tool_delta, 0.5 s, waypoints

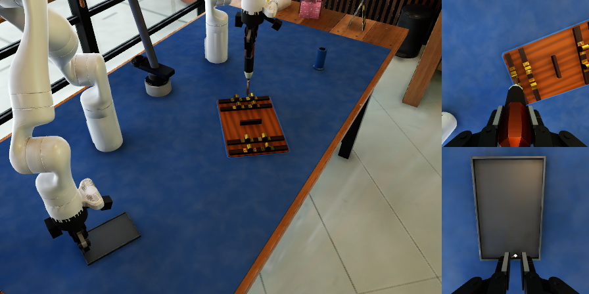R -345 810 494, 0 100 0, 57 0 -82, 14. L 101 633 1137, -1 100 2, -23 1 -97, 30. Camera 1617, 0 70 72, 100 0 0

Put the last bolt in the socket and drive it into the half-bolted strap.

R500499505 L501500502500500500470
